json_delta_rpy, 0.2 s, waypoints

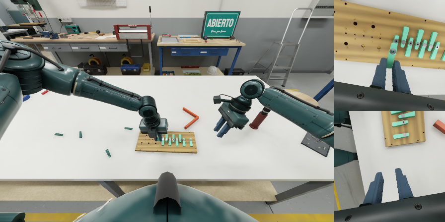R 423 -222 143, -13 30 -95, 99 6 -11, 24. L 433 41 79, 6 -13 -99, -10 -99 12, 12. Base. Head 0 42. Camera 113 0 542, 74 0 -67, 0 -100 0

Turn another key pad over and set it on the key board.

{"right": {"position": {"x": 8.2, "y": -5.1, "z": -11.5}, "rotation": {"roll": -9.5, "pitch": -4.4, "yaw": 1.4}}, "left": {"position": {"x": 8.4, "y": 14.6, "z": -21.7}, "rotation": {"roll": 6.1, "pitch": 2.4, "yaw": 3.1}, "grip": 0.00}, "base": {"forward": 0.0, "left": 0.1, "turn_left": 0.0}}
